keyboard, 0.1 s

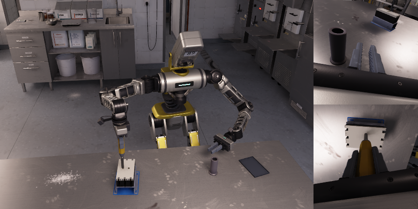R -172 855 1137, -1 100 0, -30 0 95, 28. L 300 1015 1291, -80 14 -59, -59 0 80, 15. Base. Camera 1864, 0 49 87, 100 0 0

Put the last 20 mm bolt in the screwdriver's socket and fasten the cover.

R> x28
